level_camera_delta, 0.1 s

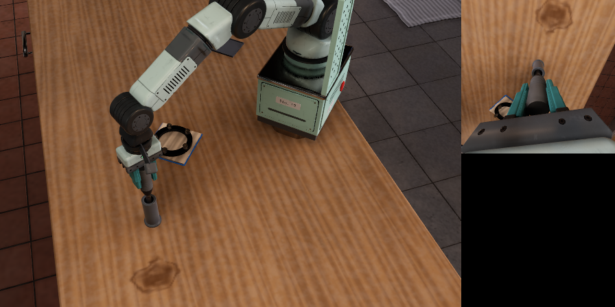R -210 981 783, 0 100 0, -80 0 -60, 34. Camera 1928, 0 75 66, 100 0 0

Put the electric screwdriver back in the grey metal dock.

R500516500500500500466
